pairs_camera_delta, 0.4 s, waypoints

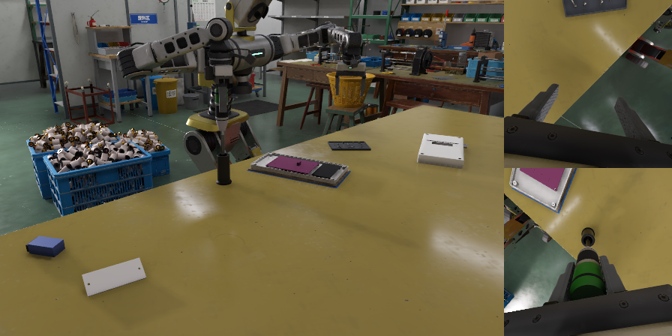R -87 -177 1166, 0 93 36, 22 35 -91, 37. L 405 -313 1687, 3 91 40, -94 -11 32, 89. Base. Camera 490, 0 -93 -36

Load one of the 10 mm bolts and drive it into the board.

R: position x=+34 y=-28 z=+13 rotation rx=+0.7 ry=-0.3 rz=-2.4 grip=-10 | L: position x=-7 y=+42 z=-37 rotation rx=+1.6 ry=+26.9 rz=+11.1 grip=-7 | base forward=+0 left=+0 turn_left=+0.0
